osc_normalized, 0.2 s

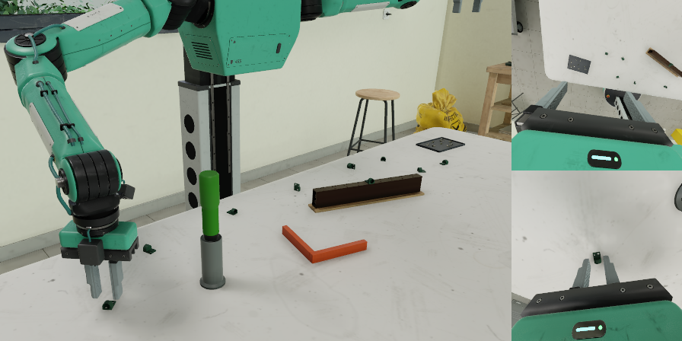R 515 -669 33, 0 0 -100, 70 71 0, 25. L 499 487 461, 0 0 -100, 0 -100 0, 110. Base. Camera 1161 -896 500, -70 61 -36, 65 76 0

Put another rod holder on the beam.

[0.001, -0.001, -0.009, 0.000, 0.000, 0.000, 0.54, 0.000, 0.000, 0.000, 0.000, 0.000, 0.000, -1.00, 0.000, 0.000, 0.000]
